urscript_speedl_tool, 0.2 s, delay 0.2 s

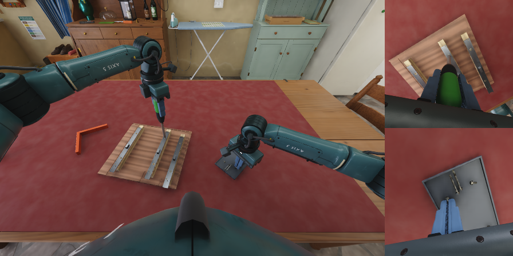R 182 514 310, 1 100 1, -57 0 82, 2. L -121 345 438, 1 100 -1, 59 -1 -81, 31. Base. Head 0 45. Camera 530, 0 71 71, 100 0 0

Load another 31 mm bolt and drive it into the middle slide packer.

speedl(in_tool([0.009, 0.000, -0.059, -0.09, 0.14, 0.05]), a=5) # right
rq_move(254) # right
speedl(in_tool([0.004, 0.021, -0.084, 0.00, 0.00, -0.17]), a=5) # left
rq_move(255) # left
set_base([0.000, 0.000, 0.00])
set_head([0.00, 0.00])
